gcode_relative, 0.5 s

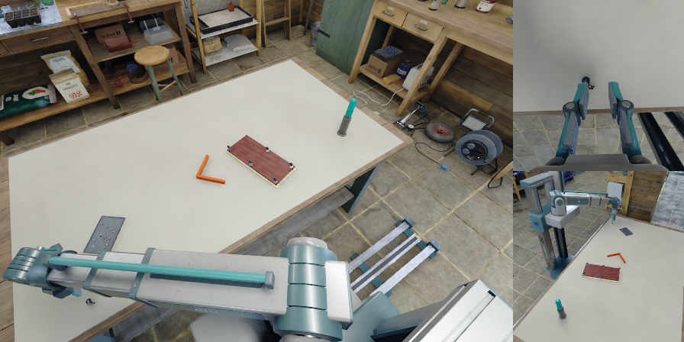R 456 482 75, 1 -1 -100, 1 -100 1, 28. Base. Camera 18 130 902, 51 -33 -79, -54 -84 0

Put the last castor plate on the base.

G91 G1 X-4.5 Y9.6 Z-26.8 A0.0 B0.1 C-0.4 S27.8
